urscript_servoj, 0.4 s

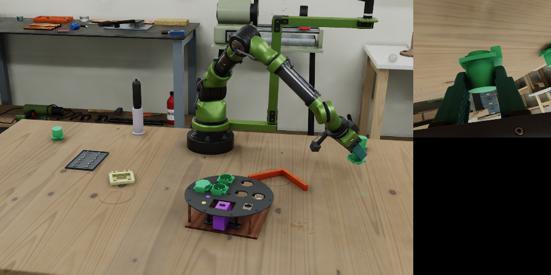R joints -29 45 35 97 24 42 -103, 168 488 840, -44 55 -71, -85 -51 13, 34. Camera 1726 242 1466, -92 -14 -36, -15 99 1
servoj([-0.5018, 0.7781, 0.6116, 1.6958, 0.4107, 0.7355, -1.7966])
rq_move(162)

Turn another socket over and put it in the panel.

servoj([-0.3510, 0.5734, 0.5861, 1.7985, 0.4426, 0.9117, -1.6671])
rq_move(255)
